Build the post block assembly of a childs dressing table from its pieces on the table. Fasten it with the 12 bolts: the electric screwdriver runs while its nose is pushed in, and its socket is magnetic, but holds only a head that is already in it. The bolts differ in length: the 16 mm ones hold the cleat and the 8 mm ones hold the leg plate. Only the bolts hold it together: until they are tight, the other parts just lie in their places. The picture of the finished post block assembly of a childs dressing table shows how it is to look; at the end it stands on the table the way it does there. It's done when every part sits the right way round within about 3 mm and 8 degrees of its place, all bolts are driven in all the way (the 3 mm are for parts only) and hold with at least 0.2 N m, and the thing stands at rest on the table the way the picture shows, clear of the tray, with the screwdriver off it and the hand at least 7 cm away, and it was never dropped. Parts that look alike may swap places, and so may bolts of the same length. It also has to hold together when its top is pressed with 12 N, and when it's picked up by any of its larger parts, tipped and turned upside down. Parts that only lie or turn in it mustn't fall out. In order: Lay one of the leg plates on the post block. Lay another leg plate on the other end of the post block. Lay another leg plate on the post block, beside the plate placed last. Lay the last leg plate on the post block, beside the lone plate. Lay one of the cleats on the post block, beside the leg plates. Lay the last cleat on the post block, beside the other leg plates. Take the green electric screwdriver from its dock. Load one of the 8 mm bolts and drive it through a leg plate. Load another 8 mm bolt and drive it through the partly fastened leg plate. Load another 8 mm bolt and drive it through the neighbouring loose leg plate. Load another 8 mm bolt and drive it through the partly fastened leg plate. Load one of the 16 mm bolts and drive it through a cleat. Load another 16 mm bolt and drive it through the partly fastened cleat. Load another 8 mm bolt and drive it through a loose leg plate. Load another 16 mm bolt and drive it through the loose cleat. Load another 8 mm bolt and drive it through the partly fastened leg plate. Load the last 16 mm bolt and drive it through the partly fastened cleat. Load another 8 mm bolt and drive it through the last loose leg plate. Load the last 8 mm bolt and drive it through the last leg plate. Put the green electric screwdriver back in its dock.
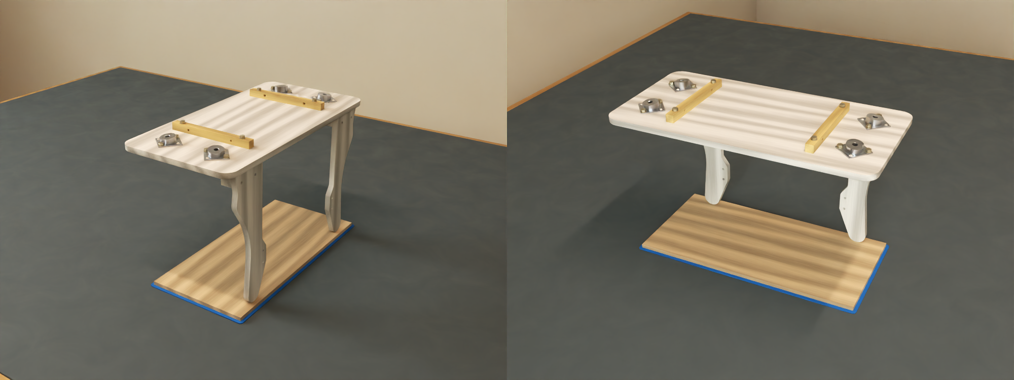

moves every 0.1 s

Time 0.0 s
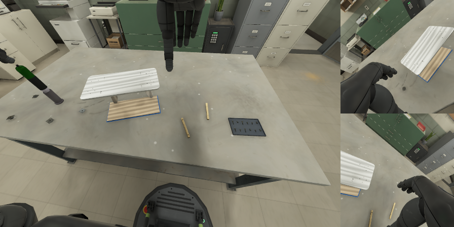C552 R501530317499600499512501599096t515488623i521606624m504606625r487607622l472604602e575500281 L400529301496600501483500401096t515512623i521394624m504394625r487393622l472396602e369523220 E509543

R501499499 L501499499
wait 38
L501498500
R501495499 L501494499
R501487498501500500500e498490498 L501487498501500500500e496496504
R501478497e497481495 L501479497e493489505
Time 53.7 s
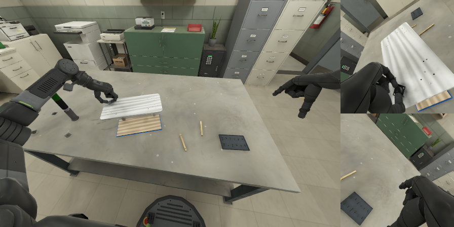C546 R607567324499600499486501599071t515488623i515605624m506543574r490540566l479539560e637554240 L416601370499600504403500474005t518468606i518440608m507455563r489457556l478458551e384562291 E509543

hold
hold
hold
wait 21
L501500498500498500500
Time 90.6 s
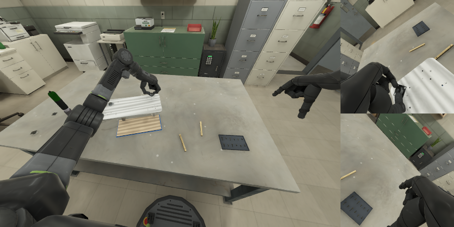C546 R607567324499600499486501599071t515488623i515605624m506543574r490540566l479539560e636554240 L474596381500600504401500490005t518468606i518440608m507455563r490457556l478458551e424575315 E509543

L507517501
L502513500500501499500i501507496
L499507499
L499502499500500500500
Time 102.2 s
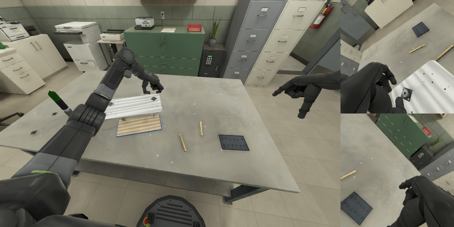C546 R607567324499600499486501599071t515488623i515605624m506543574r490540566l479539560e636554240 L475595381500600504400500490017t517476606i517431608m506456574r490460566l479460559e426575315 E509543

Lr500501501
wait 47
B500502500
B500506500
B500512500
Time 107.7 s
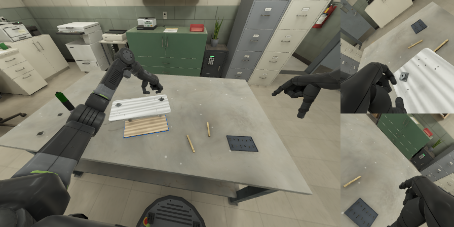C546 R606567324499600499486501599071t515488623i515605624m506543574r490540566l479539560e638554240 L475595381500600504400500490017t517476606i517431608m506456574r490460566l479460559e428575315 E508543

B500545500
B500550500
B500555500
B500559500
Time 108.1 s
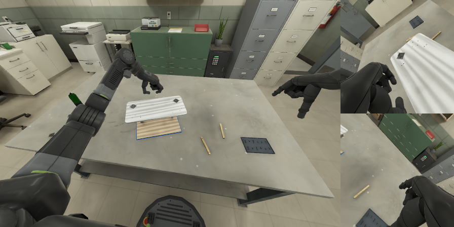C546 R606567324499600499486501599071t515488623i515605624m506543574r490540566l479539560e639554239 L475595381500600504400500490017t517476606i517431608m506456574r490460566l479460559e429575315 E508543

B500564501
B500566501
B501569500
B501570500
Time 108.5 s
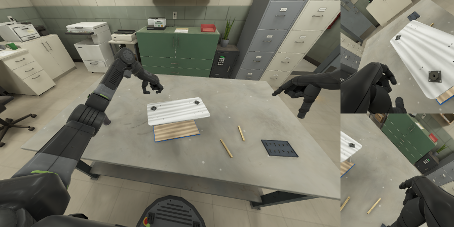C546 R607567324499600499486501599071t515488623i515605624m506543574r490540566l479539560e640554239 L475595381500600504400500490017t517476606i517431608m506456574r490460566l479460559e430575315 E509543

B500573500
B500572500
B500573500
B500571500
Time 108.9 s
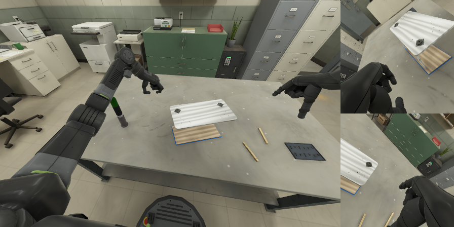C546 R607567324499600499486501599071t515488623i515605624m506543574r490540566l479539560e640554239 L475595381500600504400500490017t517476606i517431608m506456574r490460566l479460559e430575315 E509543

B500570500
B500570500
B500567501
B500563501
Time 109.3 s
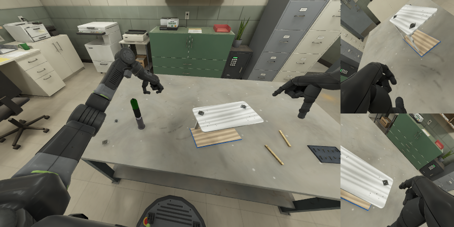C546 R607567324499600499486501599071t515488623i515605624m506543574r490540566l479539560e640554239 L476595381500600504400500490017t517476606i517431608m506456574r490460566l479460559e430575315 E509543

B500559500
B500554500
B500550500
B500544500
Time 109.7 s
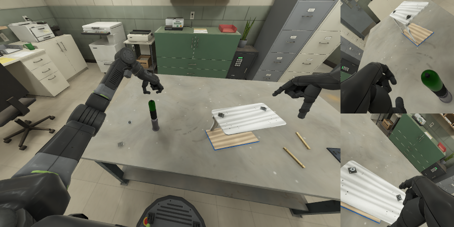C546 R607567324499600499486501599071t515488623i515605624m506543574r490540566l479539560e639554239 L476595381500600504400501490017t517476606i517431608m506456574r490460566l479460559e429575315 E509543

B500539500
B501534500
B501526500
B500520500
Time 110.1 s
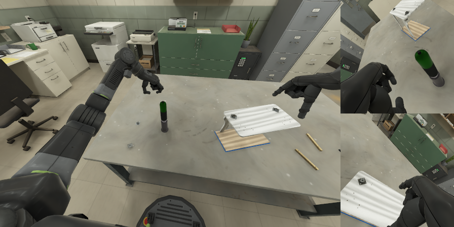C546 R607567324499600499486501599071t515488623i515605624m506543574r490540566l479539560e638554239 L476595381500600504400501490017t517476606i517431608m506456574r490460566l479460559e428575315 E509543

B500513500
B500506500
hold
hold
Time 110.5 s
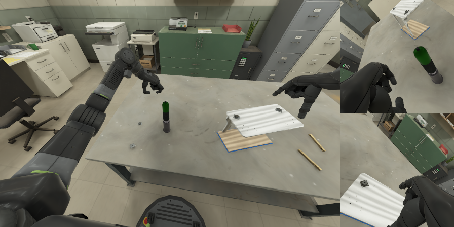C546 R607567324499600499486501599071t515488623i515605624m506543574r490540566l479539560e636554240 L475595381500600504400500490017t517476606i517431608m506456574r490460566l479460559e427575315 E509543

hold
hold
hold
hold
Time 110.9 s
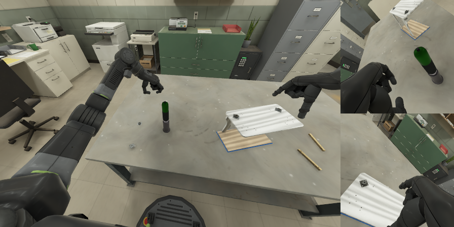C546 R607567324499600499486501599071t515488623i515605624m506543574r490540566l479539560e636554240 L475595381500600504400500490017t517476606i517431608m506456574r490460566l479460559e426575315 E509543

hold
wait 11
E492499
E472495
E449491
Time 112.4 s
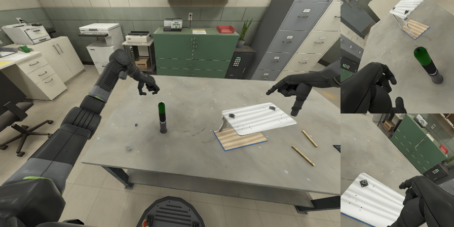C546 R601567330499600499480501598071t515488623i515605624m506543574r490540566l479539560e635555248 L466595379500600504401500484017t517476606i517431608m506456574r490460566l479460559e421575311 E505543

E439489
E450491
hold
hold
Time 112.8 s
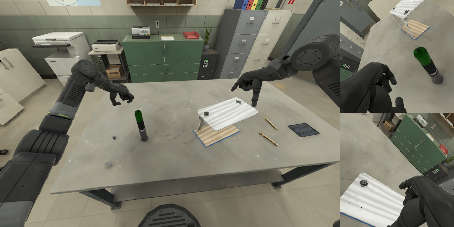C543 R579568347499600499461501592071t515488623i515605624m506543574r490540566l479539560e629555273 L437596369499600504406500465017t517476606i517431608m506456574r490460566l479460559e407576293 E494541

hold
hold
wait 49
Le493493498
Le487486497
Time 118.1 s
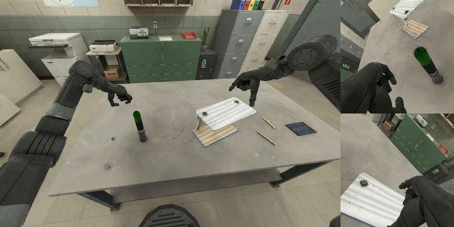C543 R578568348499600499461501592071t515488623i515605624m506543574r490540566l479539560e629555274 L436596369499600504406500465017t517476606i517431608m506456574r490460566l479460559e406575292 E493540

Le484482496
Le486482496
Le487481496
Le488481497
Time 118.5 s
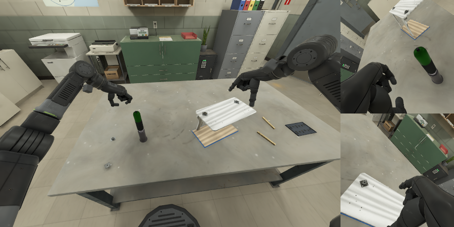C543 R578568348499600499461501592071t515488623i515605624m506543574r490540566l479539560e629555274 L436596369498600504407500465017t517476606i517431608m506456574r490460566l479460559e400568290 E493540

Le490481497
Le492481497
Le493479497
Le494479498
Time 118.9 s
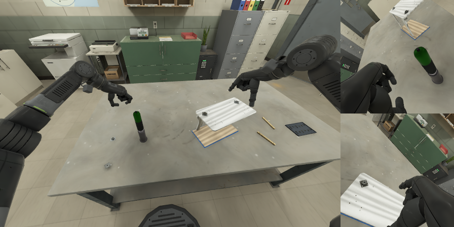C543 R578568348499600499461501592071t515488623i515605624m506543574r490540566l479539560e629555274 L436596369499600504406500465017t517476606i517431608m506456574r490460566l479460559e396560289 E493540

Le495480498
hold
hold
hold
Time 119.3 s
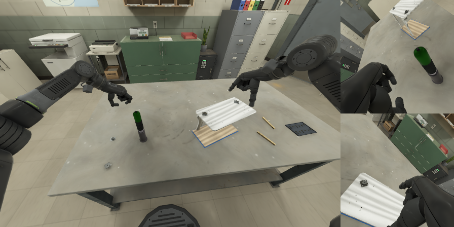C543 R578568348499600499461501592071t515488623i515605624m506543574r490540566l479539560e629555274 L436596369499600504407500464017t517476606i517431608m506456574r490460566l479460559e395555288 E493540

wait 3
Li500499500
L498501495500502500500t499506500i499494500
L495505489500505500500t499505500i499496500
L491512479500511500500t500504500i499496500
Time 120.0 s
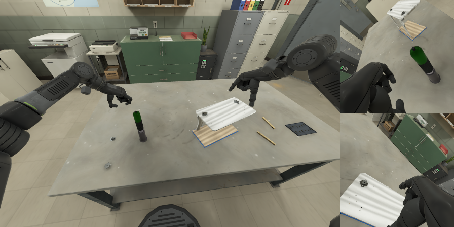C543 R578568348499600499461501592071t515488623i515605624m506543574r490540566l479539560e629555274 L435597366499600504405500469024t516481606i516426608m506456574r490460566l479460559e394556288 E493540

L488520468501517501500t499505502i499496501e483509485
L485526459501522501500t499506503i499494502
L483529455500524501500t499510510i499490511
L482530453500525501500t500511515i499489515
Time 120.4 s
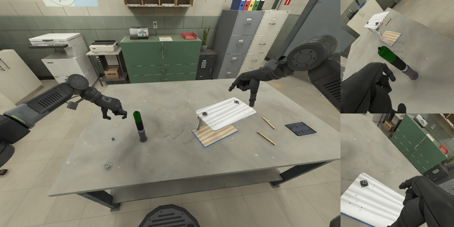C543 R578568348499600499461501592071t515488623i515605624m506543574r490540566l479539560e629555274 L430608351499600505400499498038t515489614i515416617m506456574r490460566l479460559e386560280 E493540

L482531453500526501500t500507512
L482530452500526500500t500503505i500497504e483510477
L482530451500526500500
L481530451500526501500t500501500
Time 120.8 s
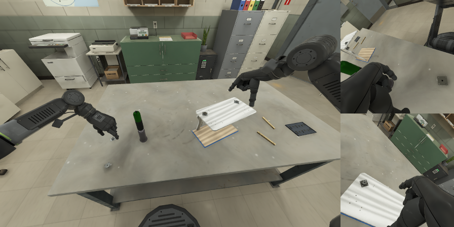C543 R578568348499600499461501592071t515488623i515605624m506543574r490540566l479539560e629555274 L423620333500600507405498532046t515494623i515411624m506456574r490460566l479460559e379565271 E493540

L481530450500526501500
L483531454500524501500
L485532460500521501500
L489532471500515501500
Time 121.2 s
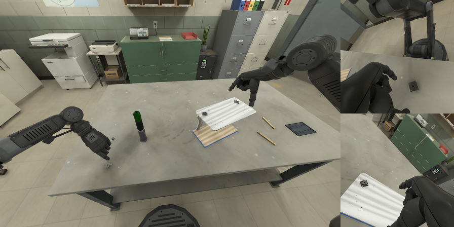C543 R578568348499600499461501592071t515488623i515605624m506543574r490540566l479539560e629556275 L417632317501600507420496560047t515496623i515411624m506456574r490460566l479460559e375568262 E493540

L494531482500509501500e499506495
L497526491
L499519497499502500500
L500510499
